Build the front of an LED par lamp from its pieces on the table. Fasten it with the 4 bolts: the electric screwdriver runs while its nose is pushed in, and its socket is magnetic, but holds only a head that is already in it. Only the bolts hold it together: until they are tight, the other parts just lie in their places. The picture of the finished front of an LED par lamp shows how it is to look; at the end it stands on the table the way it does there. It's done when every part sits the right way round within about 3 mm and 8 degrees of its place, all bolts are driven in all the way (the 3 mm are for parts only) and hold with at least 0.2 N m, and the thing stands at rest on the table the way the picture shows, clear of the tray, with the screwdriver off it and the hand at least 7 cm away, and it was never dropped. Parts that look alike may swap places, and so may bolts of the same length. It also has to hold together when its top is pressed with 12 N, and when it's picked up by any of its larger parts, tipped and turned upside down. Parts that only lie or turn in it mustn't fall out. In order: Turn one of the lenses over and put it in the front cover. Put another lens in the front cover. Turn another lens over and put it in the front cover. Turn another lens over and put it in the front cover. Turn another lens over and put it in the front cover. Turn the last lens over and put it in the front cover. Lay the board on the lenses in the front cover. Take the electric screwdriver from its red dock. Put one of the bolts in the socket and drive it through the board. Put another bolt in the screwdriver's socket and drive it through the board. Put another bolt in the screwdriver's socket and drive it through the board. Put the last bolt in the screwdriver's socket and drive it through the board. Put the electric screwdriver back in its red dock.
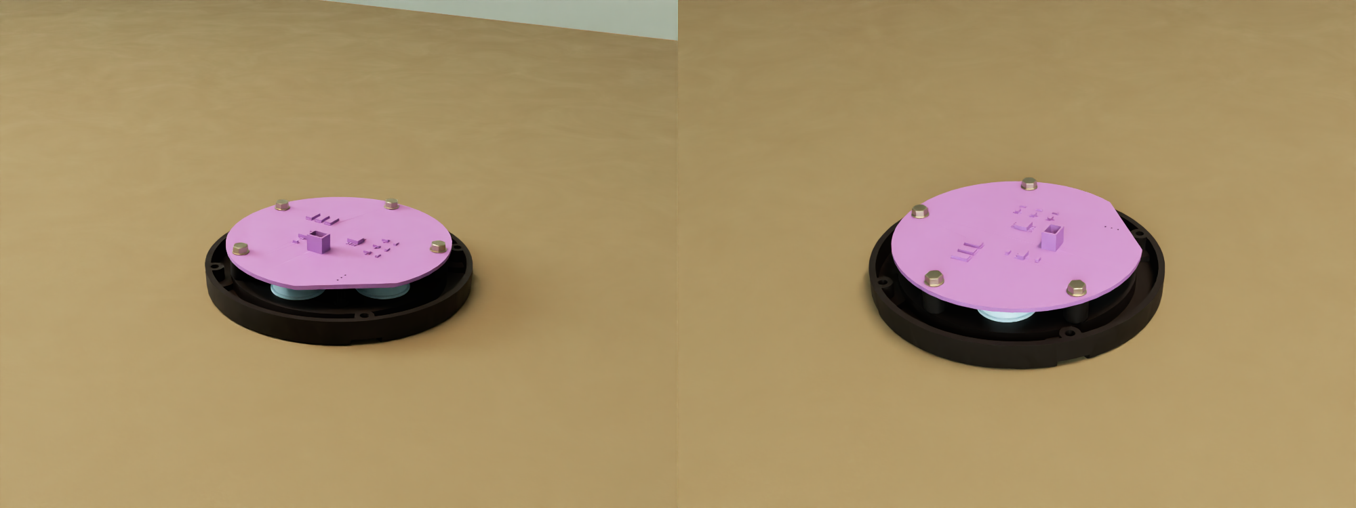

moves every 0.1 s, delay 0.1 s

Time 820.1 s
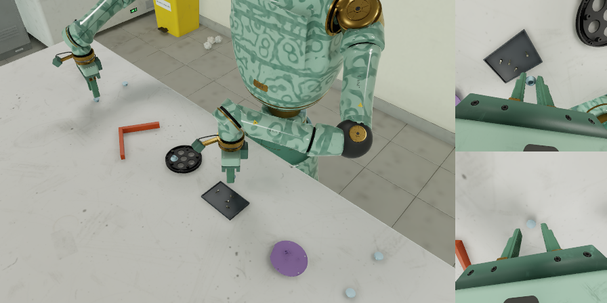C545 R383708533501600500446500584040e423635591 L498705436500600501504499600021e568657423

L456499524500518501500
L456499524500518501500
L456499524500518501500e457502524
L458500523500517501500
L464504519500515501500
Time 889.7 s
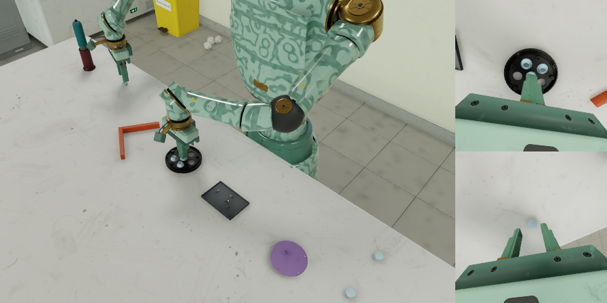C545 R404708557500600499452501588040e434625617 L467712461500600501430499571000e535652438

R500510501 L501493500
R500513501 L501489500
R500512501 L501486500500499500500
R500509501 L502485499501498500514
R500506501 L506485497504495501508e508498492
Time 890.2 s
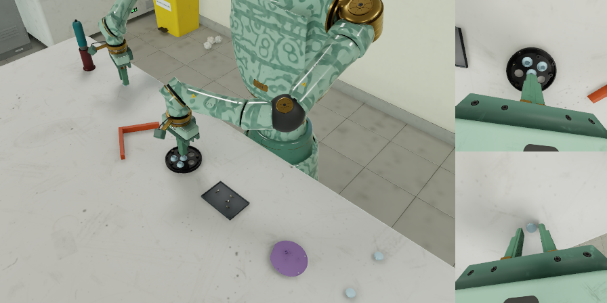C545 R404714557500600500452501588032e434628616 L468707461500600501429499570000e536649436

R501504500 L510487496507491502509
R501501500 L512491495509489501500
R500500500500500500482 L512494495509490501500
L511496495509490501500
R500499500 L511496495509490500510
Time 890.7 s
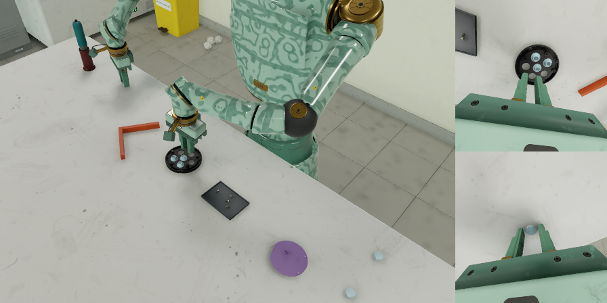C545 R404716558501600500452501588021e434629616 L473702458496599514419489557015e545650429

L511496495509490500500
L512496495509489500500
R500499500500500500490 L513496495510489500500
L513497494510489499510
R501500500 L512496494510489499500
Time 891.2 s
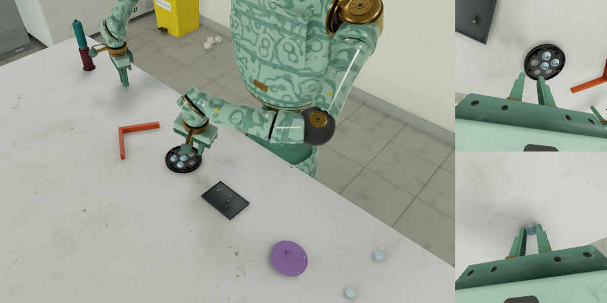C545 R404715558501600500452501588021e434629616 L479700455492595530409481537035e555651424

L512496494510489498500
L513496494510490498500
L513496495510490498510
L512496495511490498500
L512496494511490497500
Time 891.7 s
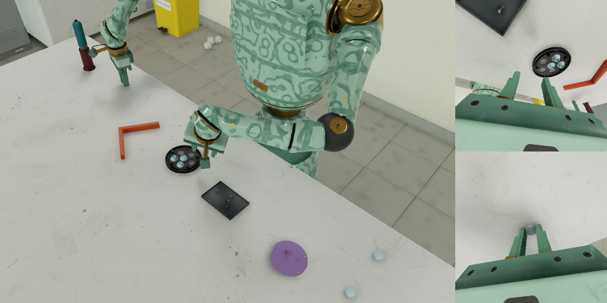C545 R404716558501600500452501588021e434629616 L486698451487587547403479513045e564652421

L513496494511490497500
L512495494510490497510
L512496494510491497500
L512496494511491496500
L513496494511491496500
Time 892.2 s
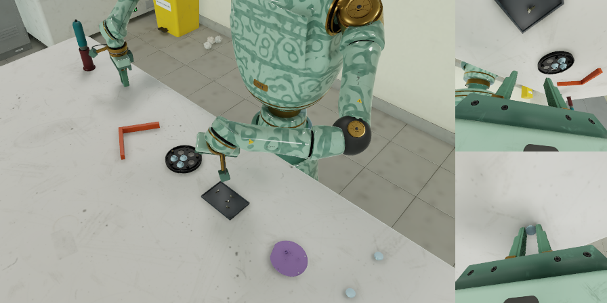C545 R404716558501600500452501588021e434629616 L491696448483579559401484494055e573652419

L513495494511491496509
L514495494512491495500
L514495493513491494500
L512496494511492495500
L508497496507495497500
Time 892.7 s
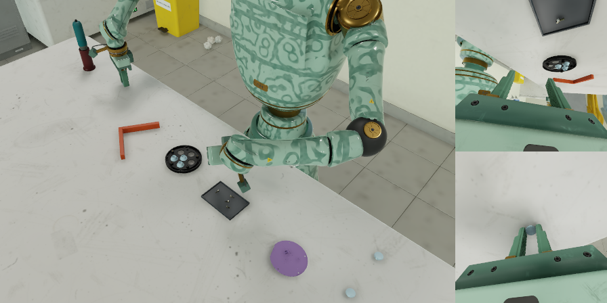C545 R404716558501600500452501588021e434629616 L498693444479567572403497475064e581652418

L504498498504498498500
hold
L500499500500500500500
hold
hold
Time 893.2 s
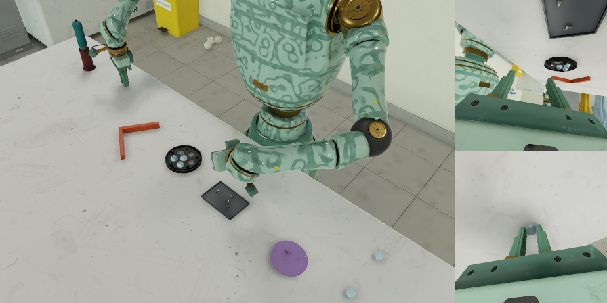C545 R404716558501600500452501588021e434629616 L499693443478563574404501471064e582651418

L500500501
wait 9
R500498500 L500499501501499501500
R500497500 L497498503502497502500
R500494500 L493497506504494504500
R500490501 L487495510507490507500
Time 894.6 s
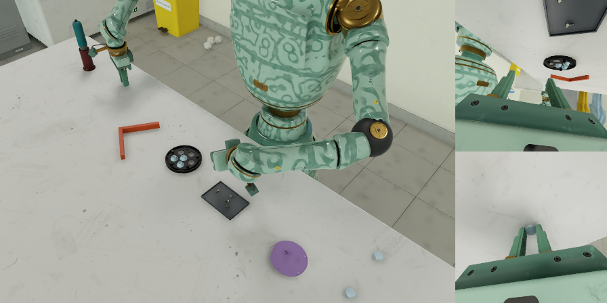C545 R404714558500600500452501588021e434628616 L497692445471559575406498465064e583653419

R501485500 L482494514512486509500
R502482498499500499500 L477491518516483512500e512526517
R505481495498500498500 L475490519519482513500
R510483488496499495500 L475490520521483514500
R516485479493498492500 L475490519521484514500
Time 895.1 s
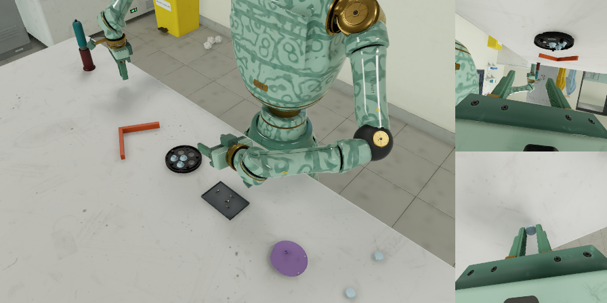C545 R407705554505600495452507587021e434624618 L485687454439525576421496438064e588666427

R523488469489497489500 L476490518519487512500
R529491462486496487500 L478491517516490510500
R532492457485496485500 L482494515512493507500
R533492456484496485500 L487496512508496504500
R534493455483496485500 L492498508
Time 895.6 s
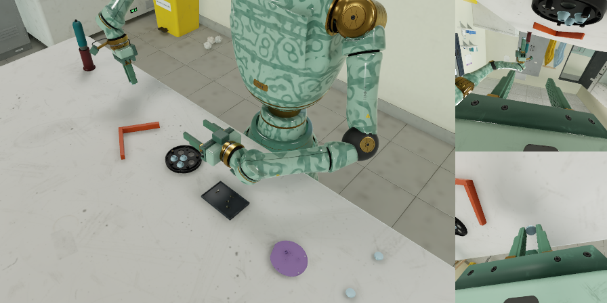C545 R422700532530591471452540578021e433630614 L476684462428499569431502428064e586677439

R534493455482496485500 L495499505
R533492455482496485500
R533491456483497485500
R533490457483497485500
R532489458482497486500
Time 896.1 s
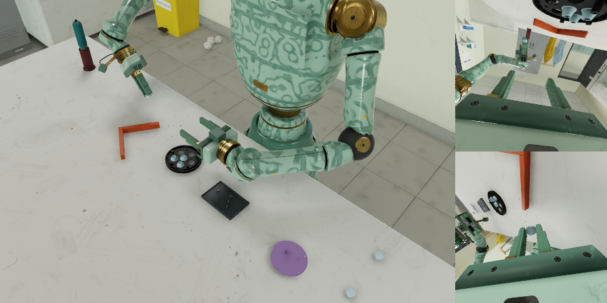C545 R438696511552570451461571559021e432644606 L475684463428499569431501428064e585677440

R532489457481498487500
R531489457482498486500
R531489457482498486500
R531489458482499487500
R531489459482500487500
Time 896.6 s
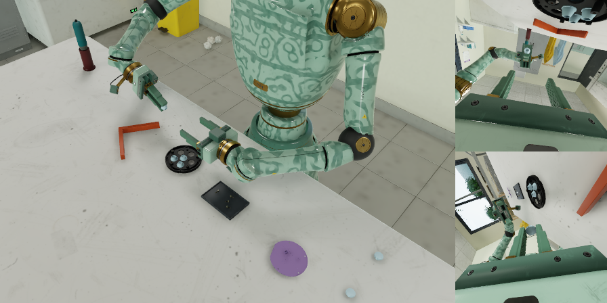C545 R454690488568535436480593529021e437662593 L475684463428500569431501428064e585677440

R531489460482500487500
R529490462483500488500
R526491467486500491500
R521494474490500493500
R516496482494500496500
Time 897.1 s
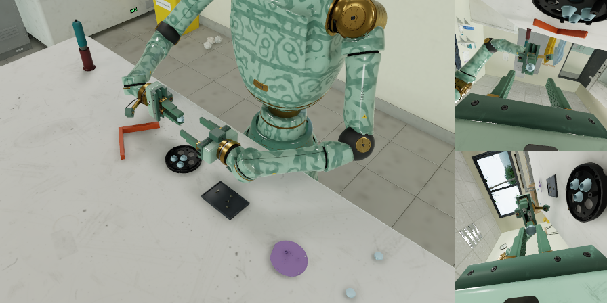C545 R468686469572503431498600502021e448677577 L475684463428499569431501428064e585677440

R510498489497500498500e504504490
R505499495
R502500499
hold
hold
hold
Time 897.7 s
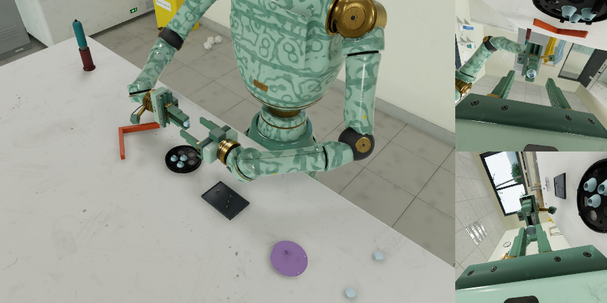C545 R471685466572500431500600500021e450678574 L475684463428499569431501428064e585677440

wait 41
L500499501500500501497
L499499502
L497499503500500500497
L495499504
L494499505500500500497
L494500505
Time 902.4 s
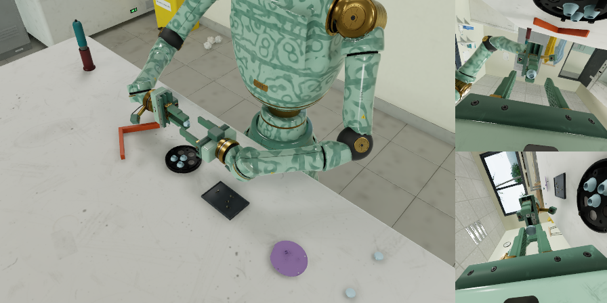C545 R471685466572500431500600500021e450678574 L473684464428499569431501428056e583678440

L495500505500500500497
L496500504
L498499503500500500497
hold
L500500500500500500497
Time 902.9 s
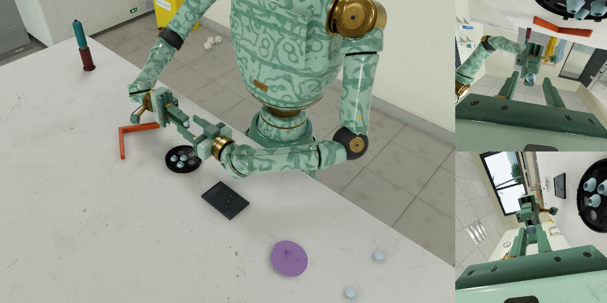C545 R471685466572500431500600500021e450678574 L471684466428499569431501428050e581678441

L500500500
L500499500500500500497
hold
L501500500500500500497
hold
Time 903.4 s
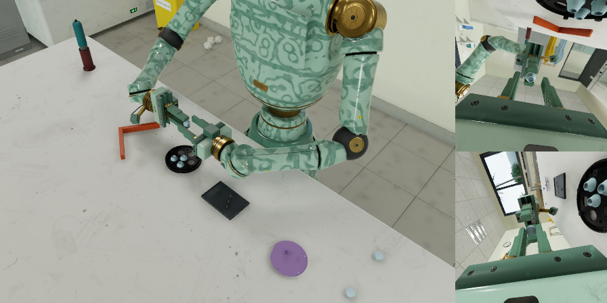C545 R471685466572500431500600500021e450678574 L471684466428499569431501428041e581678441

L501500500500500500497
hold
L500499501500500500497
hold
L500499501500500500497
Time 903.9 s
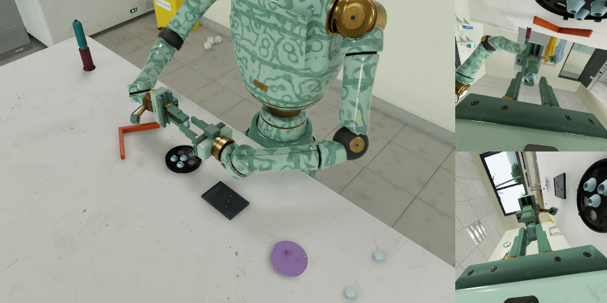C545 R471685466572500431500600500021e450678574 L471684466428499569431501428035e581678441

hold
L500500500500500500497
hold
L500500500500500500497
hold
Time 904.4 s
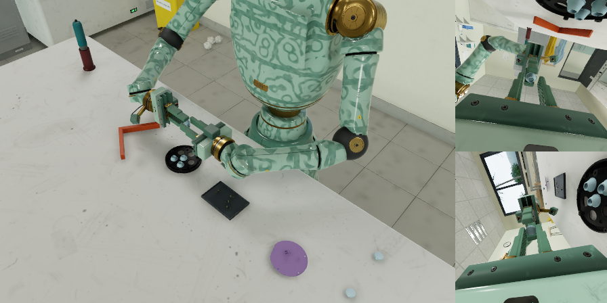C545 R471685466572500431500600500021e450678574 L471684466428499569431501428026e581678441

L501499500500500500497
hold
L500499500500500500497
hold
hold
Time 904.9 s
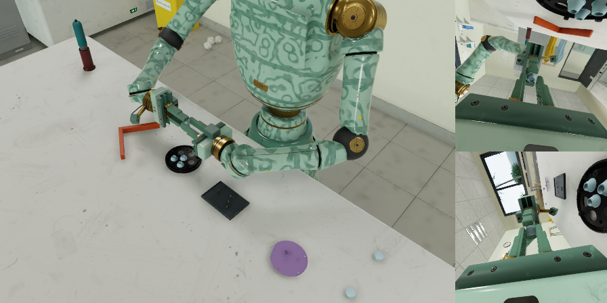C545 R471685466572500431500600500021e450678574 L471684466428499569431502428021e581678441

hold
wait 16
R501499500500500500515
R501499500500500500513
hold
hold
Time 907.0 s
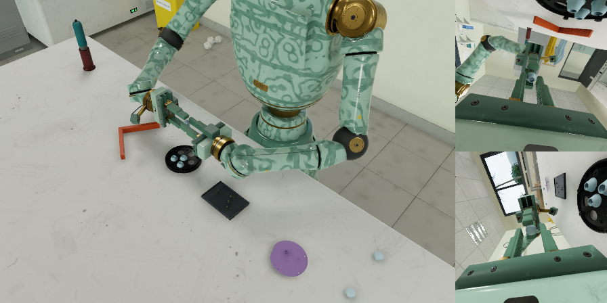C545 R471685466572500431500600500034e450678574 L471684466428499569431502428021e581678441

L501500501
R498500502 L501500500
R495500506 L502500499
R489500511 L503500498499500500500
R483500516502499500500 L504500497
R479501520506499499500 L504501497496500500500
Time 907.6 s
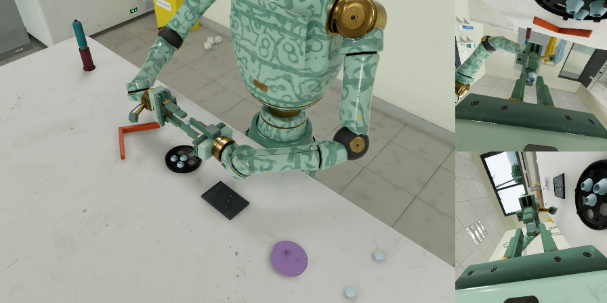C545 R468685469572500431500600500034e448676577 L472684465428499569431501428021e582678440

R477501521510499498506 L503503497491500499500
R480502519515498497500 L500506499485501498500
R484504517521497496509 L498508501480502497500
R488505514526497495500 L496510502476503496500
R490505513528498495504 L495511502473505495500
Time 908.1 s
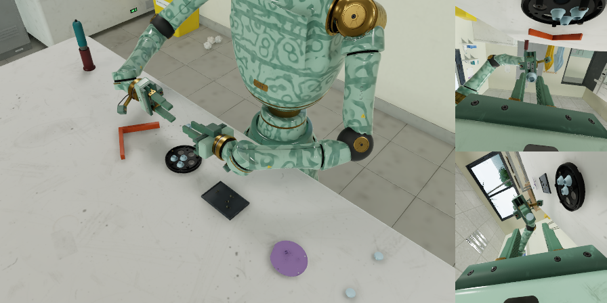C545 R458687479575514435506596528044e438666583 L472687465429519568429485431021e582672434

R490504512529499496500 L495512503471507495500
R490504512529500496504 L495512502471508495500
R490504513529501497500 L495512502472509494500
R490505513530501497504 L496511502473510493500
R490504513530502498500 L496510502474512493500
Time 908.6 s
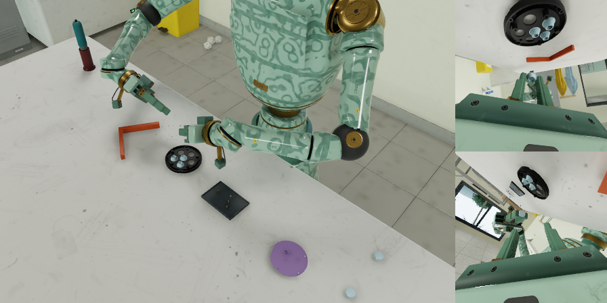C545 R452690486577541452513563576056e429654581 L469694467444561556417461460021e570662426

R490504513530503499504 L497510501474513492500
R489504513529504499500 L497510501475514491500
R489503513529505500500 L497510501476515490500
R491502511526505501500 L497509501477516489500
R492502510521504501504 L497509501478517489500
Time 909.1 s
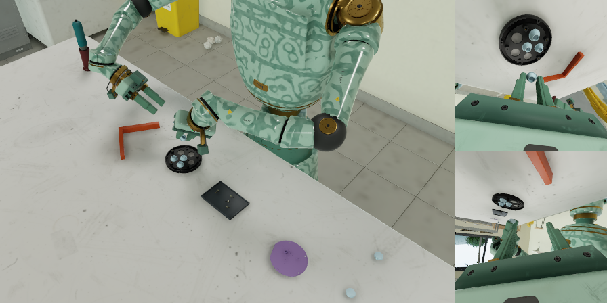C545 R447692493576559471520520596060e424645576 L467700468466587536407464497021e552651425

R495501508515502501500 L497508501479517488500
R497500505510501501500 L497508501480517487500
R499500502505501500500 L497509500483516488500
L498511500486514489500
L499511500491510492500
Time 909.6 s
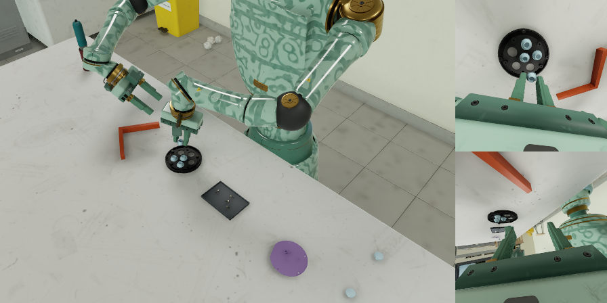C545 R444693496575564481524500597064e423642574 L465705468493599509407490535021e533643435

L500511501494506495500
L500510501497503497500
L500507500
L501504500
L501501500
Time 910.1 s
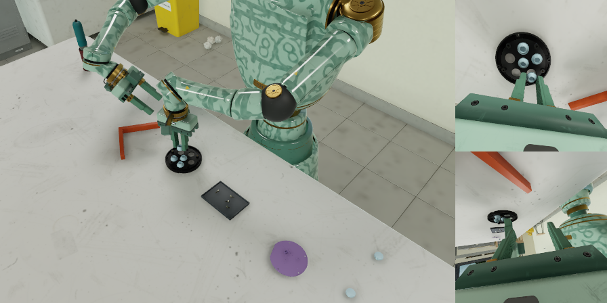C545 R445693496575564481524501597064e423642574 L465710468500600501410500543021e530644439

hold
hold
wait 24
L500501500
L500503501
L501505501
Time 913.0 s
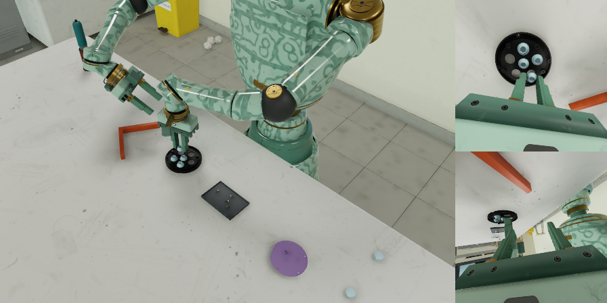C545 R445693496575564481524501597064e423642574 L465711468500600501410500543021e530644439

L501507501
L500506500
L500504500
L500502500
hold
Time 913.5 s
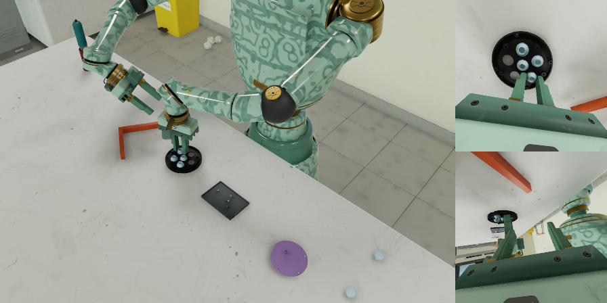C545 R445693496575564481524501597064e423642574 L465714468500600501410500543021e530646440

hold
hold
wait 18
L501499500499500500505
L501499500499500500503
hold
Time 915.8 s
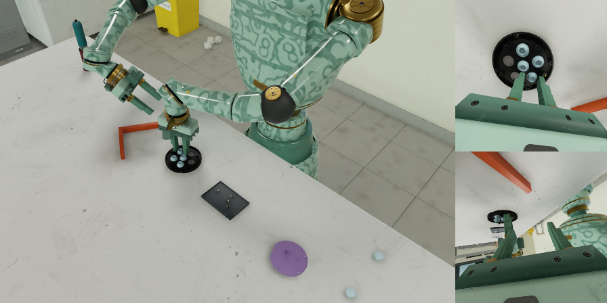C545 R445693496575564481524501597064e423642574 L465714468500600500410500543026e530646440

L500498500
L500496500500500500497
L500494501
L500493500500500500497
L500494499
